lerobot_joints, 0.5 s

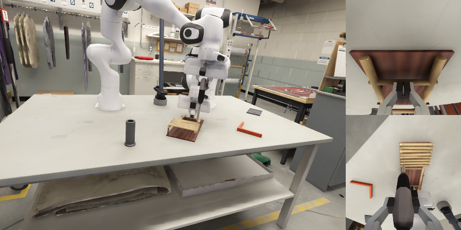R joints 6 18 37 109 -12 58 -95, 530 30 264, -2 0 -100, -61 -79 1, 28. L joints 46 21 -2 161 2 -15 4, 355 92 36, 19 -15 -97, 61 79 0, 2. Camera 1292 -425 406, -87 36 -33, 35 93 10
{"right_j1.pos": 5.8, "right_j2.pos": 18.2, "right_j3.pos": 36.5, "right_j4.pos": 108.6, "right_j5.pos": -11.6, "right_j6.pos": 57.9, "right_j7.pos": -95.4, "right_grip.pos": 34, "left_j1.pos": 45.8, "left_j2.pos": 20.5, "left_j3.pos": -2.5, "left_j4.pos": 160.6, "left_j5.pos": 1.9, "left_j6.pos": -15.3, "left_j7.pos": 4.2, "left_grip.pos": 2}

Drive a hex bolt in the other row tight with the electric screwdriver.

{"right_j1.pos": 6.3, "right_j2.pos": 19.4, "right_j3.pos": 36.3, "right_j4.pos": 107.4, "right_j5.pos": -12.3, "right_j6.pos": 57.9, "right_j7.pos": -95.0, "right_grip.pos": 0, "left_j1.pos": 45.2, "left_j2.pos": 21.8, "left_j3.pos": -2.1, "left_j4.pos": 160.2, "left_j5.pos": 1.5, "left_j6.pos": -15.8, "left_j7.pos": 4.4, "left_grip.pos": 8}
